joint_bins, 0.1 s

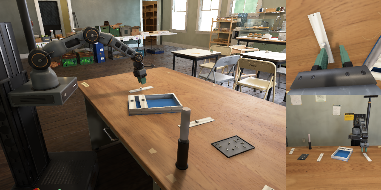R joints -24 63 62 1 43 -3, 634 259 80, 19 10 -98, 44 -90 0, 36. Torso joints 510. Base. Camera 612 -1064 514, 2 93 -38, 100 -3 -2

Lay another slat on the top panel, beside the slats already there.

124 134 122 128 126 129 97 128 128 128 128
